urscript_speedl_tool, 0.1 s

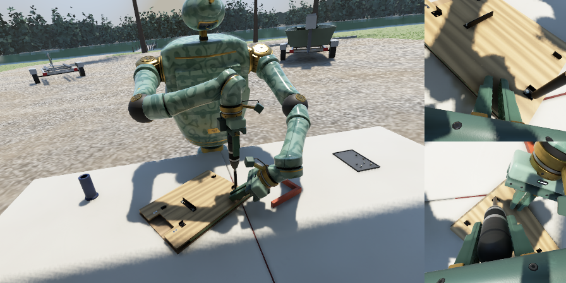R 38 358 664, 0 100 -1, 28 -1 -96, 35. L 27 498 606, -77 61 19, 24 0 97, 10. Base. Camera 534, -4 44 90, 100 9 0

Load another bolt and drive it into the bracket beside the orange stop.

speedl(in_tool([-0.003, 0.003, 0.002, 0.00, 0.00, 0.00]), a=5) # right
rq_move(254) # right
speedl(in_tool([0.000, 0.000, 0.000, 0.00, 0.00, 0.00]), a=5) # left
rq_move(232) # left
set_base([0.000, 0.000, 0.00])
